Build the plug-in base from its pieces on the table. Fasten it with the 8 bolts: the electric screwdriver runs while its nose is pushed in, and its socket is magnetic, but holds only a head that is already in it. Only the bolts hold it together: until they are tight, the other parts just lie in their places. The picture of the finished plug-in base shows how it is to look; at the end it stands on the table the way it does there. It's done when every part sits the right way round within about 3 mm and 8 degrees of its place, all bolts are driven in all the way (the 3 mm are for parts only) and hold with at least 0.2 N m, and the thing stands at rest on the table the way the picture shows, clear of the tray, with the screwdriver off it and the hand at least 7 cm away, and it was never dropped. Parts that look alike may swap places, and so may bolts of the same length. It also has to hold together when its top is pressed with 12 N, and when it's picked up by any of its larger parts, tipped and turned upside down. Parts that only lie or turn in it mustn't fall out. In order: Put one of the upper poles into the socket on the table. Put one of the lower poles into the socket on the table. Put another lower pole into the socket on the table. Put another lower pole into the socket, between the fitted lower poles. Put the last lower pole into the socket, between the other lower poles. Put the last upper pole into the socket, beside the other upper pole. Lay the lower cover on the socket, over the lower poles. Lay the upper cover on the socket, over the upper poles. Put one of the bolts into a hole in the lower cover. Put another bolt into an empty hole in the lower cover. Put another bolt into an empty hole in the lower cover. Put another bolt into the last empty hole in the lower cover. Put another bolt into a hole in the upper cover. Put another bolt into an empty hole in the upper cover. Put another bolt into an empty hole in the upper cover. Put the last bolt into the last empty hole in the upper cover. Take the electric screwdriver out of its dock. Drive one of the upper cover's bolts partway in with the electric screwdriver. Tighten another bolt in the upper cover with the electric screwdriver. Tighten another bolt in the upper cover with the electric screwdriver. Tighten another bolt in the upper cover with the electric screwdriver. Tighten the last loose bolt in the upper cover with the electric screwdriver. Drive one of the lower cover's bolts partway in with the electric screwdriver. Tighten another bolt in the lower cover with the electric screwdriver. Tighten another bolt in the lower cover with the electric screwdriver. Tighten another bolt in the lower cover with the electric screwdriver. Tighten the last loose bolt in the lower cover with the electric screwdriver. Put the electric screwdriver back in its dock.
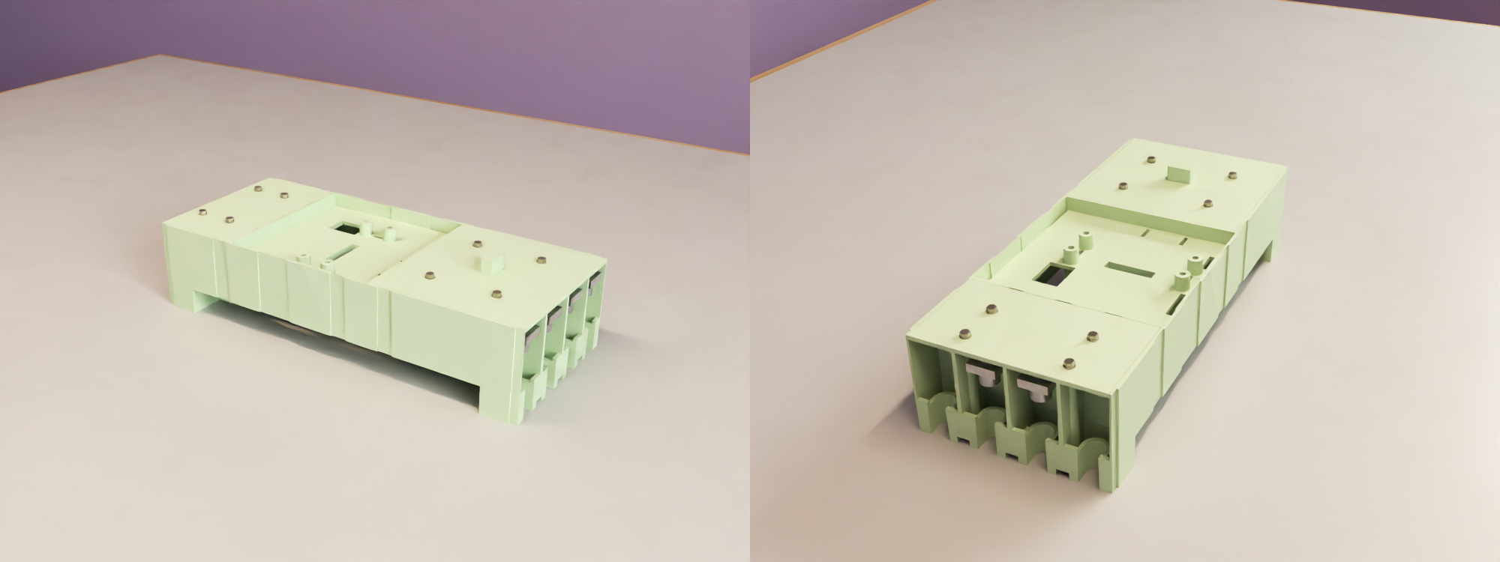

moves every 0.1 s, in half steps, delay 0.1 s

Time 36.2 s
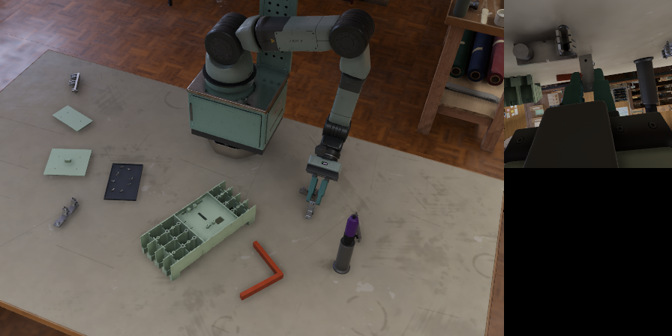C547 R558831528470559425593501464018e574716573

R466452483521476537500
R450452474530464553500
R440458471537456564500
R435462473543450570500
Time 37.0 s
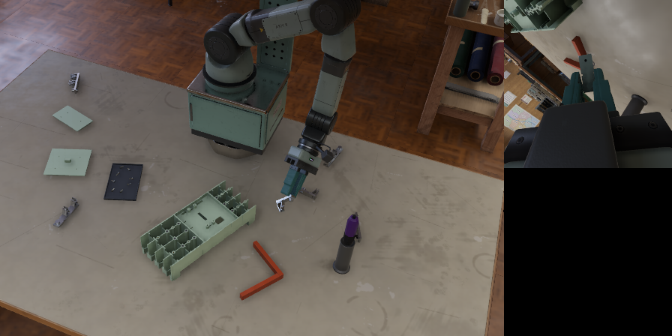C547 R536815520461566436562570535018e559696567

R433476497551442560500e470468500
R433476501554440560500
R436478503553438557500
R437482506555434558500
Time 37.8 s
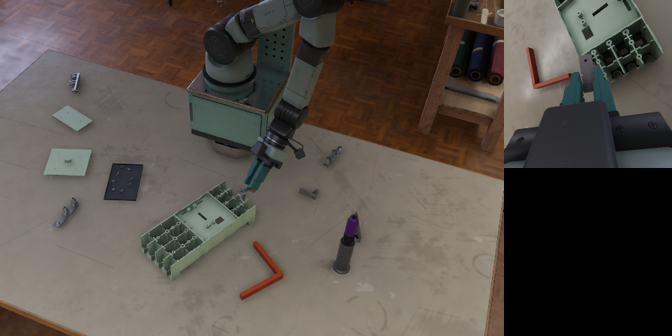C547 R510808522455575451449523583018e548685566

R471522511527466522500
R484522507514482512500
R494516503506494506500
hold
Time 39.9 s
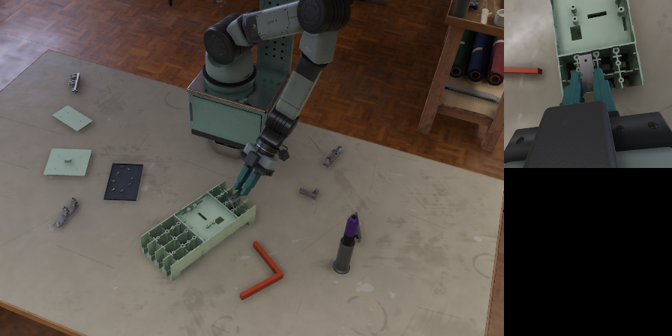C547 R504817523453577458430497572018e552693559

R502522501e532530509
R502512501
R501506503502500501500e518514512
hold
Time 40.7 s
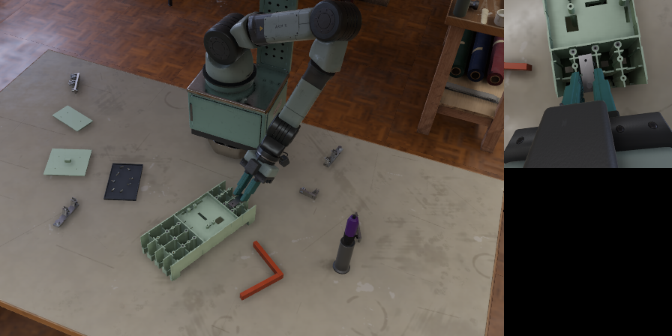C547 R504822523452579463430491571018e560700563

R499500502497500498500
R499500502494500494500
R499500502494500494500
R500500500494502494500
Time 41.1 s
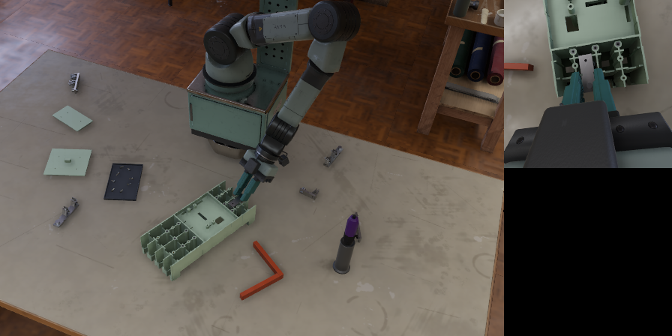C547 R504822524454579460430495571018e558699561

R500500500496500495500
R500500500497500496500
hold
hold
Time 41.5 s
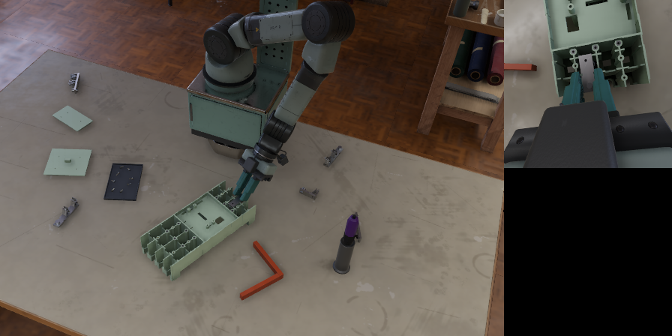C547 R504822524456579458430500572018e554698558

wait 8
R500500500501500498500
R498500499505500496500
R497502498507500492500
R498502499507500492514
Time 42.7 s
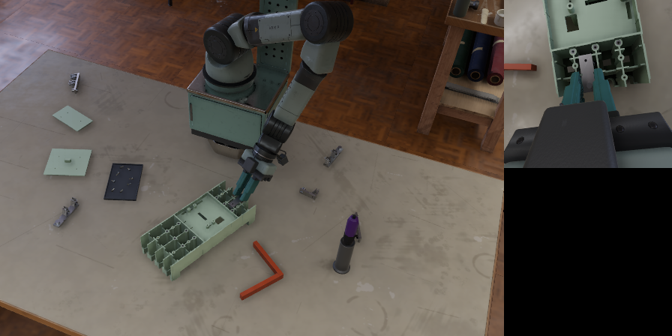C547 R504822524457581459431500572018e553697557

R498502499505500496507
hold
hold
R500500500
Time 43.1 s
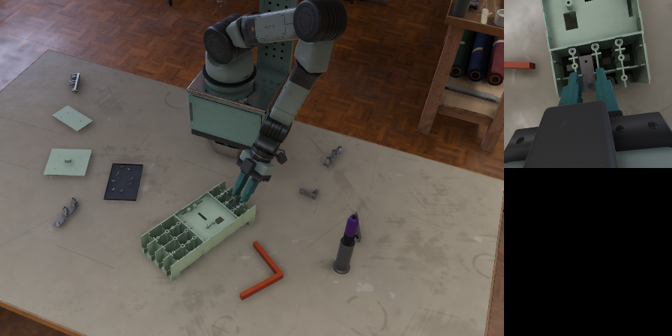C547 R504822523460584462430500572023e549695554

hold
hold
hold
hold
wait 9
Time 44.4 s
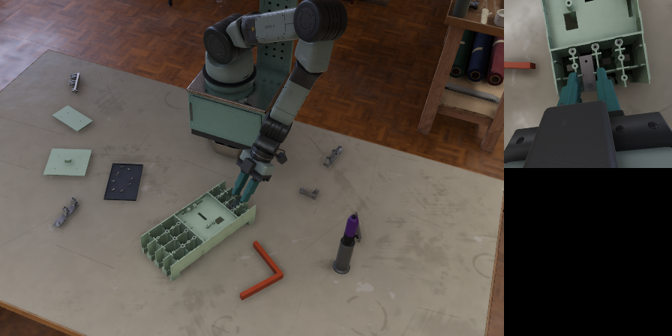C547 R504822523460583462431500572025e549695555

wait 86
R500500500
R500498500
R504488500497502498500
R512478500494508494507
R533480493484522487500
R558488486471538477500
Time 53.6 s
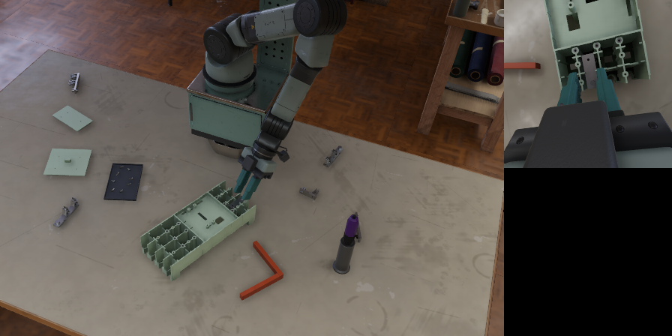C547 R506819523461583461434504575025e549693557

R583500482459552466500
R597508483453560458500
R605512485453562453500
R608510487453560449500
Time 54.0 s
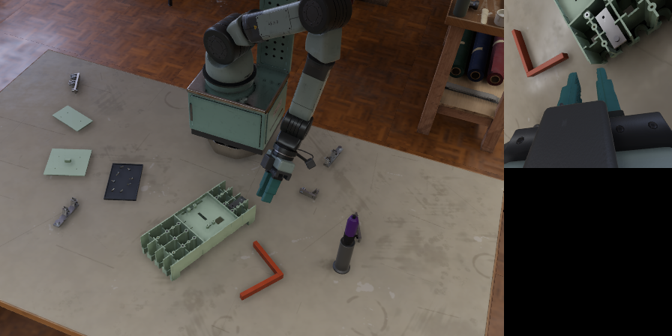C547 R523820520465580451471541587025e552692561

R610512495455558445500e531522515
R609514501456556443500
R610514504459556438500
R607514505463554436500
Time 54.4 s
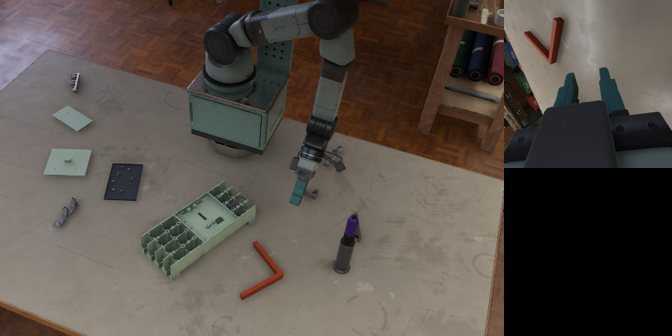C547 R546822519472575440528567569032e558697564

R606516507465552435500
R605518508466548433500
R605516513470546431500
R606514515474546428500
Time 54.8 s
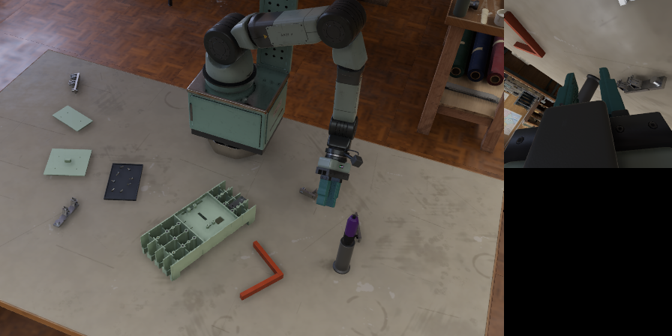C547 R568826521482569430577554534032e564704566

R599516516479540431500
R583520512483534440500
R554524505488522459500
R531524497494512478500
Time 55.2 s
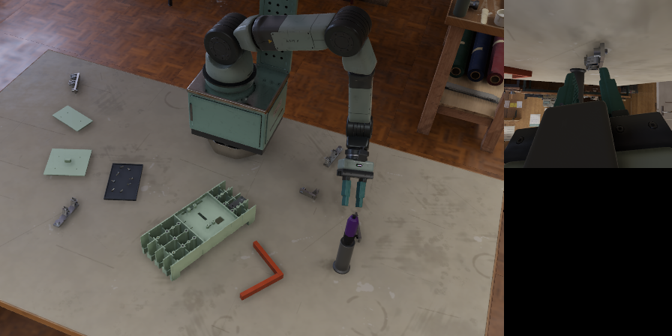C547 R587829523493565424599515503032e570711569

R512516495498504492500
R504508497
hold
hold
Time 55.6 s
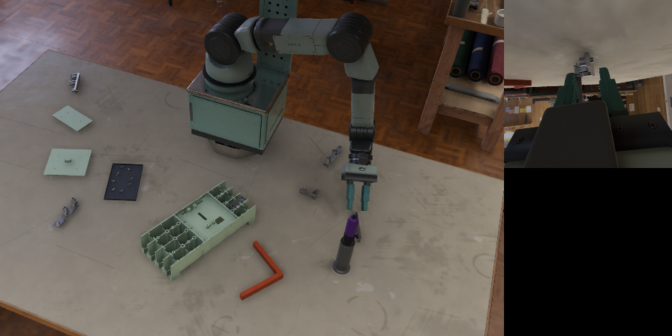C547 R590832523494564423600509500032e572716569

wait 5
R499500497
R497498496501500498500
R497502496
R497506496
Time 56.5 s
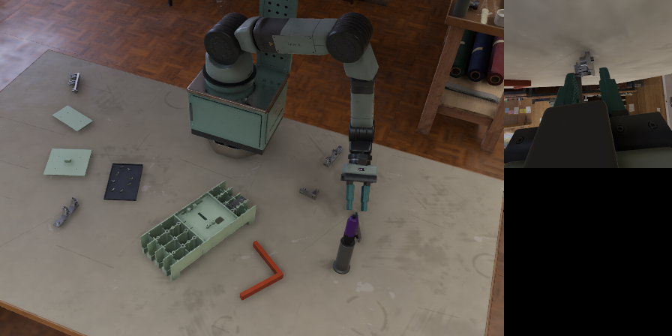C547 R590832522495564424600508500032e572716569

R498512495
R498512495
R498514495
R499516493
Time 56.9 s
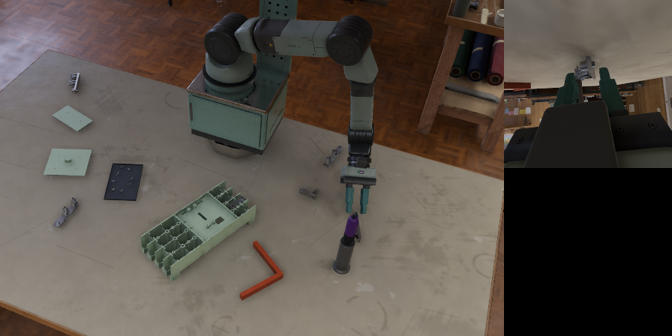C547 R589834521495564424600508500032e572717568

R499516493
R501512494
R500508496
hold
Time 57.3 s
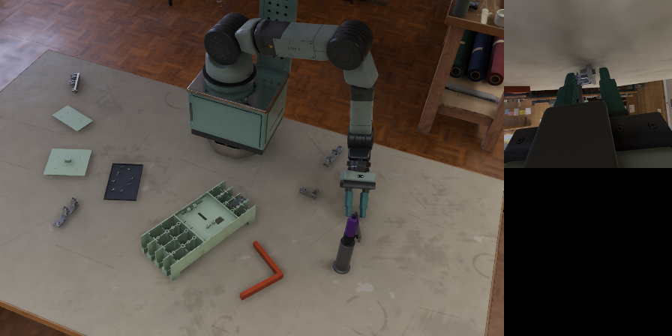C547 R589837520494564424600508500032e572720567

R500502500
R502500501500498500468
hold
R500500500500500500500
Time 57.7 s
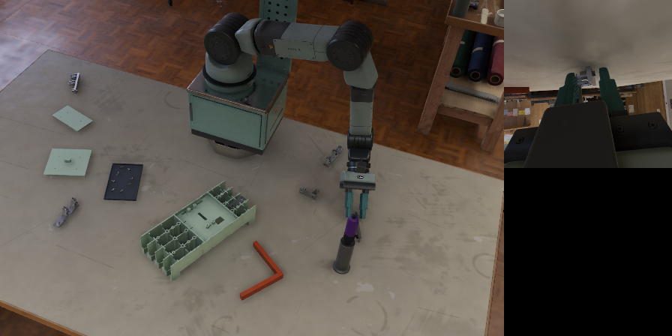C547 R589838520495564424600508501024e572721567

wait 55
R500500500
R500498500
R498488499
R497474498503500502500
